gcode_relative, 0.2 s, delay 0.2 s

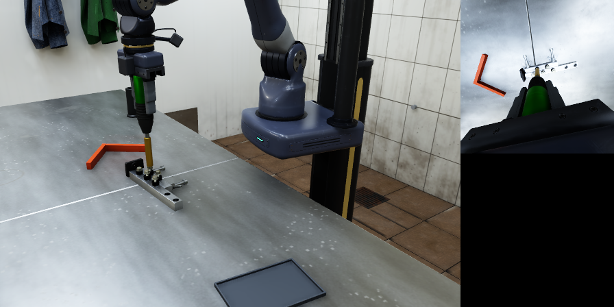R 530 216 951, -2 -1 -100, -36 93 0, 36. Base. Camera 699 1122 1218, -35 -85 -39, -92 38 0

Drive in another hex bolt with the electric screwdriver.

G91 G1 X0.4 Y0.0 Z-0.7 A0.0 B0.0 C0.0 S0.2
